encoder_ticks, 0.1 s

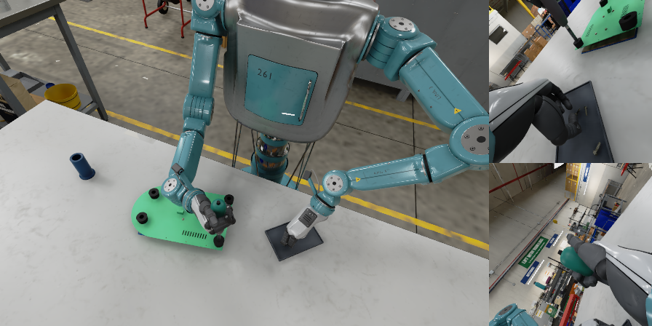R joints 32 -2 -17 59 122 -62 -4, 510 49 976, -34 85 41, 93 38 0, 0, tips 64 96 78, 21 30 75, 5 29 62. L joints 88 46 -132 115 7 -42 96, 424 184 770, 1 0 -100, -92 40 -1, 4, tips 18 -33 107, 18 -60 108, 7 -43 74. Torso joints 308. Base. Camera 790 129 1490, -61 -19 -77, -38 92 7
2410,2027,1850,2719,3433,1347,2002,0,64,96,78,21,30,75,5,29,62,3051,2567,543,3353,2126,1565,3145,4,18,-33,107,18,-60,108,7,-43,74,308,0,0,2048

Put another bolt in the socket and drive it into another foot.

2416,2022,1856,2692,3439,1335,1987,0,64,96,80,22,33,65,6,34,57,3026,2562,564,3343,2126,1559,3135,4,18,-33,107,18,-60,108,7,-43,74,310,0,0,2048
